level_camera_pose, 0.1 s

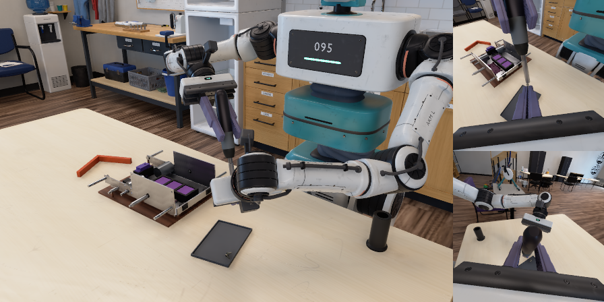R 1 306 758, 35 50 -80, -92 0 -40, 30. L 16 448 712, -11 65 75, 98 -7 20, 2. Base. Camera 577, 0 42 91, 100 1 0
R500577440535550420408500460030 L504612428489565575598493520002 B500500500

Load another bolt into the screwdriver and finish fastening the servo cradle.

R500576440535550420408500460000 L504611428489566575598493520000
